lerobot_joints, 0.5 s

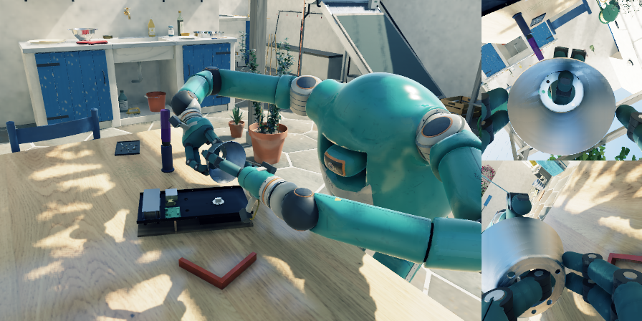R joints 99 78 -65 109 142 -33 86, 531 -41 231, 14 91 -38, 59 -39 -70, 0, tips 0 -7 145, 12 8 146, -12 9 147. L joints 82 69 -52 108 -11 30 -29, 511 7 251, 6 -100 1, 85 6 52, 101, tips 0 61 145, 12 -58 147, -12 -58 147. Torso joints 366. Base. Camera 892 681 590, -48 -78 -39, -86 52 1
{"right_j1.pos": 99.2, "right_j2.pos": 78.3, "right_j3.pos": -64.9, "right_j4.pos": 109.3, "right_j5.pos": 141.6, "right_j6.pos": -33.2, "right_j7.pos": 86.2, "right_grip.pos": 0, "right_thumb_x.pos": 0.0, "right_thumb_y.pos": -6.6, "right_thumb_z.pos": 145.3, "right_index_x.pos": 11.5, "right_index_y.pos": 8.0, "right_index_z.pos": 145.8, "right_middle_x.pos": -11.5, "right_middle_y.pos": 8.7, "right_middle_z.pos": 146.7, "left_j1.pos": 81.9, "left_j2.pos": 69.4, "left_j3.pos": -52.3, "left_j4.pos": 108.4, "left_j5.pos": -10.6, "left_j6.pos": 30.3, "left_j7.pos": -29.1, "left_grip.pos": 80, "left_thumb_x.pos": 0.0, "left_thumb_y.pos": 60.5, "left_thumb_z.pos": 145.4, "left_index_x.pos": 11.5, "left_index_y.pos": -58.0, "left_index_z.pos": 146.8, "left_middle_x.pos": -11.5, "left_middle_y.pos": -57.6, "left_middle_z.pos": 146.7, "t1.pos": 365.7, "forward.pos": 0.0, "left.pos": 0.0, "turn_left.pos": 0.0}

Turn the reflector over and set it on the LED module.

{"right_j1.pos": 99.1, "right_j2.pos": 78.3, "right_j3.pos": -64.8, "right_j4.pos": 109.3, "right_j5.pos": 141.7, "right_j6.pos": -33.2, "right_j7.pos": 86.2, "right_grip.pos": 0, "right_thumb_x.pos": 0.0, "right_thumb_y.pos": -2.7, "right_thumb_z.pos": 144.0, "right_index_x.pos": 11.5, "right_index_y.pos": 3.6, "right_index_z.pos": 143.4, "right_middle_x.pos": -11.5, "right_middle_y.pos": 5.8, "right_middle_z.pos": 145.2, "left_j1.pos": 81.9, "left_j2.pos": 69.4, "left_j3.pos": -52.3, "left_j4.pos": 108.4, "left_j5.pos": -10.6, "left_j6.pos": 30.3, "left_j7.pos": -29.1, "left_grip.pos": 74, "left_thumb_x.pos": 0.0, "left_thumb_y.pos": 57.6, "left_thumb_z.pos": 145.3, "left_index_x.pos": 11.5, "left_index_y.pos": -51.5, "left_index_z.pos": 146.7, "left_middle_x.pos": -11.5, "left_middle_y.pos": -54.1, "left_middle_z.pos": 146.6, "t1.pos": 365.7, "forward.pos": 0.0, "left.pos": -0.2, "turn_left.pos": 0.0}
